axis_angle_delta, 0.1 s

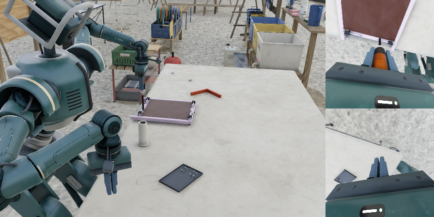R 331 -299 153, 0 0 -100, -85 -52 0, 3. L 222 522 157, 1 0 -100, 1 -100 0, 30. Base. Camera 604 -1011 738, -16 90 -41, 98 18 1

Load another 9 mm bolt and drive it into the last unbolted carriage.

right position: 0.0 0.0 0.0; gripper: 0.7
left position: 0.0 0.0 -0.6; rotation: -0.48 0.88 -0.02 0.3; gripper: 0.0
base: 0.0 0.0 0.0
